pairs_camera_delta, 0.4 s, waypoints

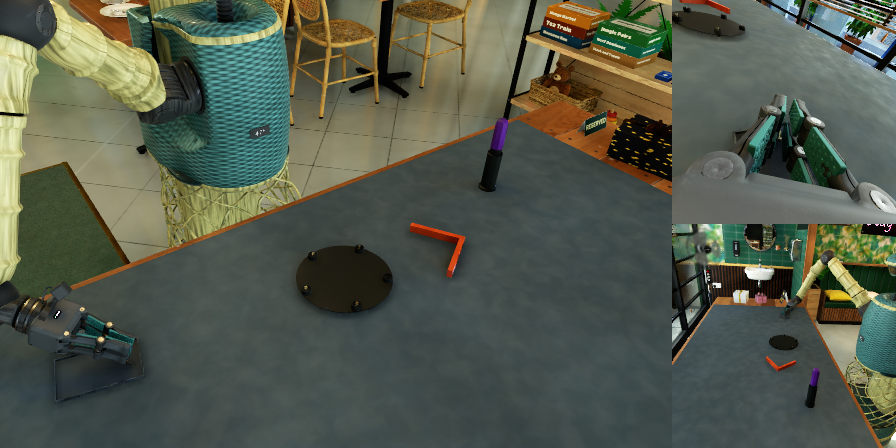R -384 219 981, 92 37 15, -11 61 -79, 8. Camera 830, 3 -79 -61

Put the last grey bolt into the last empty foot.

position x=-1 y=+11 z=+4 rotation rx=+0.0 ry=+1.9 rz=+1.5 grip=+1
